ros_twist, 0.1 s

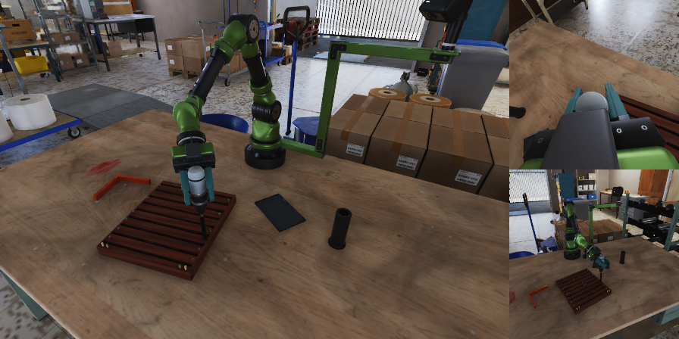R 517 110 199, 57 58 -58, 71 -71 0, 41. Camera 871 459 586, -72 -42 -54, -51 86 1

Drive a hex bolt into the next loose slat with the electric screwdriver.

twist: {linear: {x: -0.001, y: -0.002, z: 0.005}, angular: {x: 0.00, y: 0.00, z: 0.00}}
gripper: {position: 0.032}
